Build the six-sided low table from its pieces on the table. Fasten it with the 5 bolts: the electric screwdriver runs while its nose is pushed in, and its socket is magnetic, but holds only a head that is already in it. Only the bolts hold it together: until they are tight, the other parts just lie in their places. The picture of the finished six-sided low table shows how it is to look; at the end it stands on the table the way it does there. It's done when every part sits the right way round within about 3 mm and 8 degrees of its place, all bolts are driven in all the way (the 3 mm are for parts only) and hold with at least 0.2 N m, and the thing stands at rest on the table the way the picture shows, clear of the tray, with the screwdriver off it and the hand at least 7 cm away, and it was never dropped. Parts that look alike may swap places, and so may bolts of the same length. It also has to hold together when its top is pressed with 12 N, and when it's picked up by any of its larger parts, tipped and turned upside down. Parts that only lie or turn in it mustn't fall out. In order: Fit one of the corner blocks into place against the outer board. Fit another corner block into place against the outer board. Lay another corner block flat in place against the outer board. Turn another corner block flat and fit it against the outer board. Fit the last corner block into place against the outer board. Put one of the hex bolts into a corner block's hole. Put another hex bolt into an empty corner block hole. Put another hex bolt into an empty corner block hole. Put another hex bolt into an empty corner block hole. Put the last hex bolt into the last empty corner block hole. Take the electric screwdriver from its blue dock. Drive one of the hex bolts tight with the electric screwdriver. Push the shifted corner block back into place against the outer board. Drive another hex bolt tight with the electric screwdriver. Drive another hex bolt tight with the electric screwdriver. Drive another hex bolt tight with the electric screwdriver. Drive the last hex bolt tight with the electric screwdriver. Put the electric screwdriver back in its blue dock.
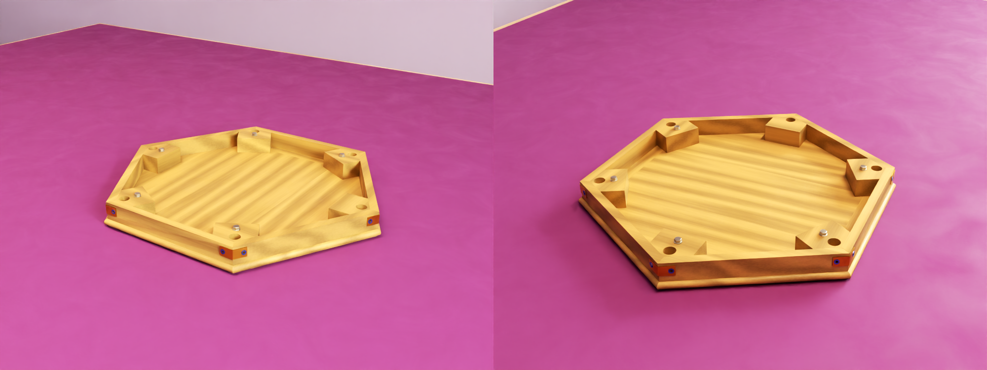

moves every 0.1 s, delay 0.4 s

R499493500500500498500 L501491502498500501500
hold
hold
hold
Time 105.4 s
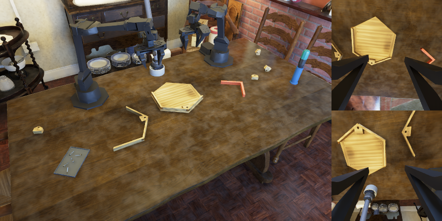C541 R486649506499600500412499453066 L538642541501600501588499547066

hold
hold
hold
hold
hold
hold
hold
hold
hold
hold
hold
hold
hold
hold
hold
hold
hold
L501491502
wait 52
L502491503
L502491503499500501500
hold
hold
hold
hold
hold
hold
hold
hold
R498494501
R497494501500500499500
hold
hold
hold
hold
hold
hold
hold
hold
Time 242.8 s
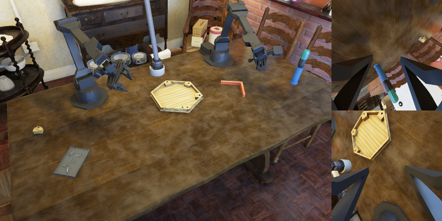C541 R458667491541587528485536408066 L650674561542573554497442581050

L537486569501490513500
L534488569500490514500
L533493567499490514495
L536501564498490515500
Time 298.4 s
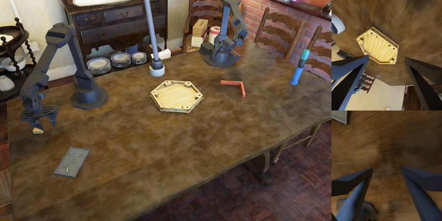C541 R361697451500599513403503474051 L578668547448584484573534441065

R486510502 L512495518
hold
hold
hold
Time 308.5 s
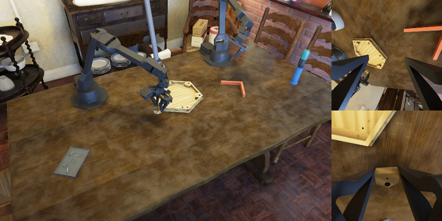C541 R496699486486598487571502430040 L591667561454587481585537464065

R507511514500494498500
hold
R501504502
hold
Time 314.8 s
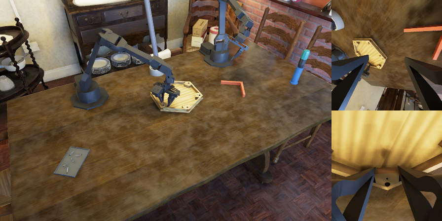C541 R502708502489598485584501446040 L591667561454587481585537464065

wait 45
R502499498499500499514
R505496498499500497511
R507493498
hold
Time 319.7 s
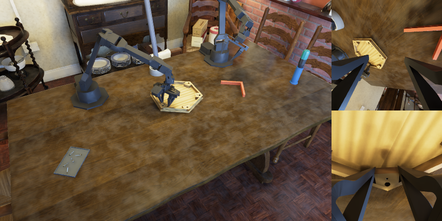C541 R502709502489598485584502446040 L591667561454587481585537464065

R506492499500500497500
hold
hold
hold
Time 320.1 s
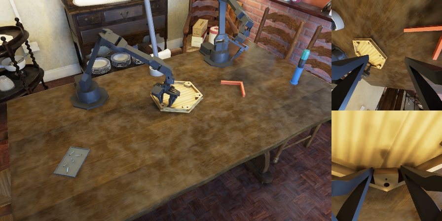C541 R503709501489598484584501446051 L591667561454587481585537464065

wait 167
R504490500
R506480501499500496500
R507471502
R507463502499500495500
R507456499
R504452490500503493500
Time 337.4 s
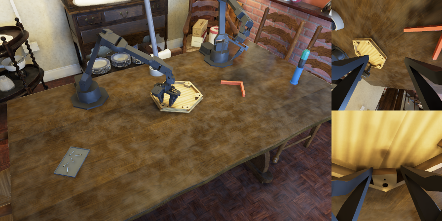C541 R503709501489598485584501446051 L591667561454587481585537464065

R500455477500506494500
R495463458500511494500
R491470441500514494500
R484474430500516493500
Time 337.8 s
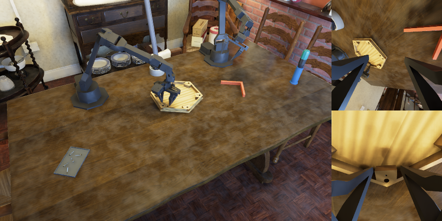C541 R503704502489598485584501446051 L591667561454587481585537464065

R479475426500517493500
R475474426500518493500
R472475427500518493496
R469475429499518493500
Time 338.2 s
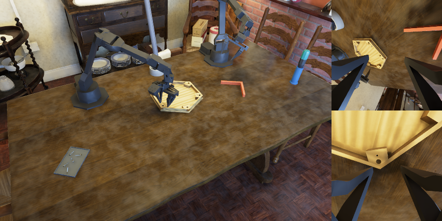C541 R499700488487598487577502436051 L591667561454587481585537464065

R467475430499518493500
R462475433499517493500
R458475436498517494500
R454476440498517494500
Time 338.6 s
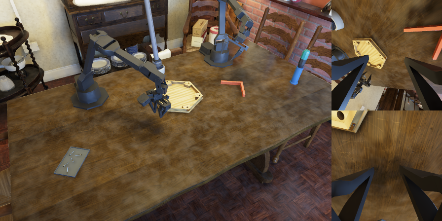C541 R489699467487599492564502423047 L591667561454587481585537464065

R452475443497518494500
R448473445497518494500
R444472447497518494497
R441473450497517494500
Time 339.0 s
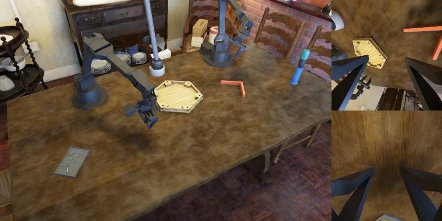C541 R476699448487599496549502413047 L591667561454587481585537464065

R439473453496517494493
R439473456496517494500
R438473458496517495500
R434474460496517495500
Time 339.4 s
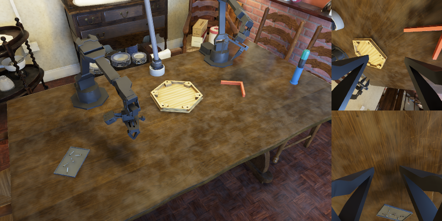C541 R459697433489599499532502405044 L591667561454587481585537464065

R431474462495518495500
R430475466495518496500
R432475471495517496500
R438476476495515497500
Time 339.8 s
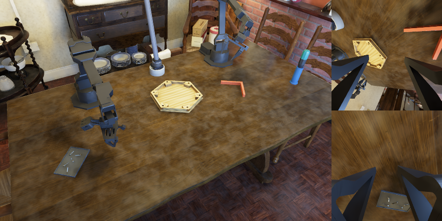C541 R440696422491600501515502401040 L591667561454587481585537464065

R446478480494513497500
R458479485494510497500
R471480489494507498500
R484480491
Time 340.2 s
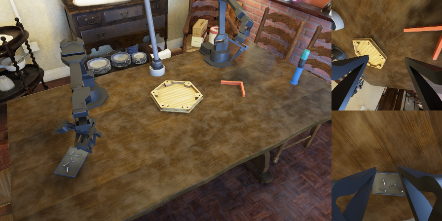C541 R419694414494600502498502400040 L591667561454587481585537464065

hold
hold
hold
hold
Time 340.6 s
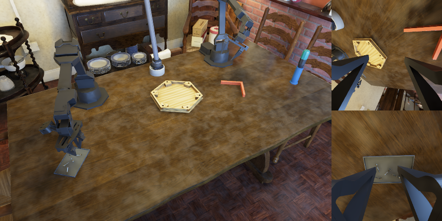C541 R408694412495600503488502401040 L591667561454587481585537464065

hold
hold
hold
hold
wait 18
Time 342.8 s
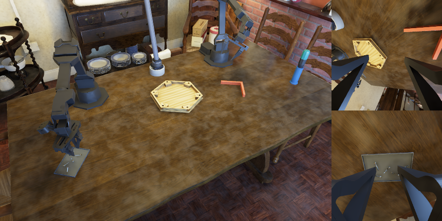C541 R407694411495600502488502401040 L591667561454587481585537464065

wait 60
R500485497497499499500
R499491498500496498500
R497497500504492498496
R495501501508487497500
R494505504512482495494
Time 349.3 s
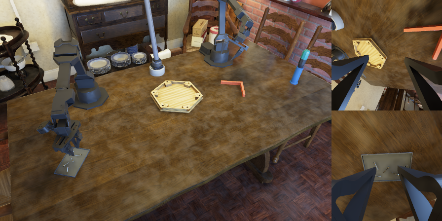C541 R407694411495600502488501401040 L591667561454587481585537464065

R493504506515477493500
R492502508516474490496
R491500509517472488500
R491500509517472485496
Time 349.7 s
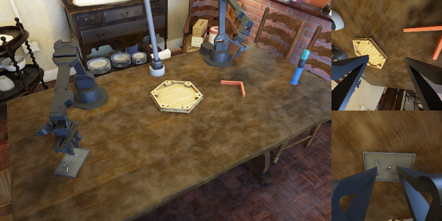C541 R406695412497600509501509400032 L591667561454587481585537464065

R491499508516472483500
R491498507515472481496
R491497507514473480500
R491496507513474479497
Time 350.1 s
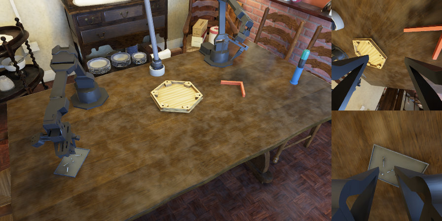C541 R404697416502596528532526409024 L591667561454587481585537464065

R491494507512475477500
R491493507511476475493
R490492507510476474500
R490493506509478474500
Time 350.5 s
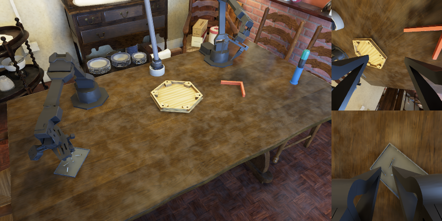C541 R401698419510588546564530429017 L591667561454587481585537464065

R491497505507481476500
R492502504505485480500
R494508503503490486500
R496510501
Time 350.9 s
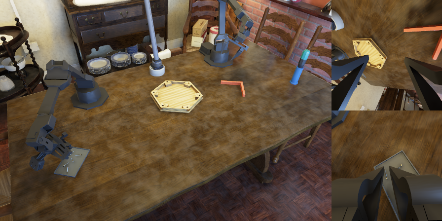C541 R399698422518577561586517453010 L591667561454587481585537464065

R498507500500498497500
hold
hold
hold
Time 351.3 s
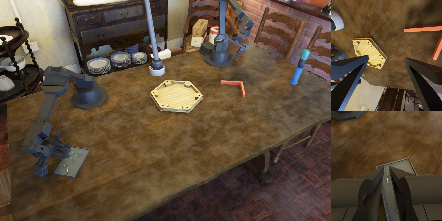C541 R397700424522570568594503466010 L591667561454587481585537464065

hold
hold
hold
hold
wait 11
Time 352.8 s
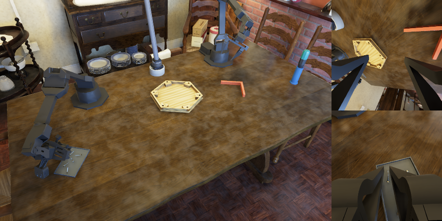C541 R397702424522570568594503466010 L591667561454587481585537464065

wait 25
R501503498499501499500
R502509498499502499500
R502515498499503499500
R501518499500504500500
R499516499500503500500
R498513499
hold
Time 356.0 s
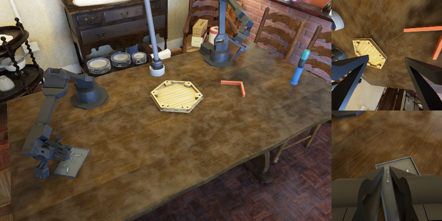C541 R397704424523570568594502465010 L591667561454587481585537464065

R498503500499500499490
R499500500
hold
hold
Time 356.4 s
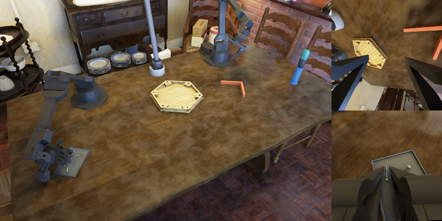C541 R397709423525569568593503463010 L591667561454587481585537464065

hold
hold
hold
hold
